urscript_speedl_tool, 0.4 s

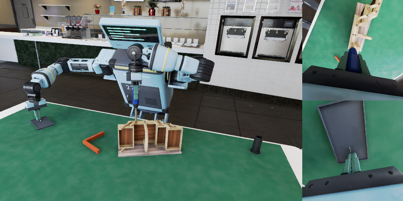R -705 611 1138, 0 100 0, -68 0 -73, 1. L -62 342 898, 1 100 0, 12 0 -99, 28. Base. Camera 1386, 1 38 93, 100 -3 0

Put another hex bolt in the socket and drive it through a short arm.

speedl(in_tool([0.003, 0.001, -0.015, 0.00, 0.00, 0.00]), a=5) # right
rq_move(255) # right
speedl(in_tool([0.000, -0.002, 0.019, 0.00, 0.00, 0.00]), a=5) # left
rq_move(254) # left
set_base([0.000, 0.000, 0.000])
